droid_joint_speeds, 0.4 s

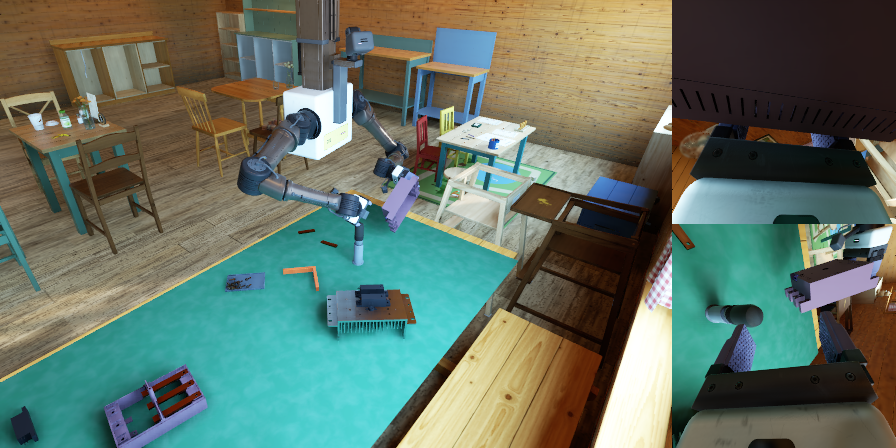R joints 66 79 -88 113 136 -57 17, 381 -302 256, -11 80 -58, 20 59 78, 80. L joints 32 32 -73 128 -36 -79 -51, 455 69 240, 98 -11 -18, -9 59 -80, 71. Torso joints 404. Base. Camera 984 -1491 1024, -44 73 -53, 86 52 0

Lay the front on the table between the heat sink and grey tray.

[-0.22, -0.64, 0.06, -0.64, 0.63, 0.00, -0.73, 0.15, -0.26, -0.09, 0.17, -0.22, -0.34, 0.09, 0.73, 0.35, -0.002, 0.000, 0.000, 0.000]
